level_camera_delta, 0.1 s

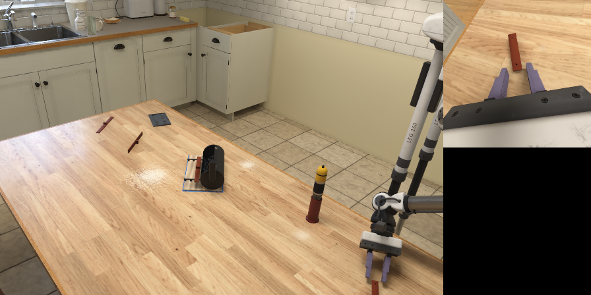R 491 865 767, -25 64 -73, -95 0 32, 34. Base. Camera 891, 2 50 87, 100 -4 0

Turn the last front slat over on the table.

R499508497500500500500 B500500500
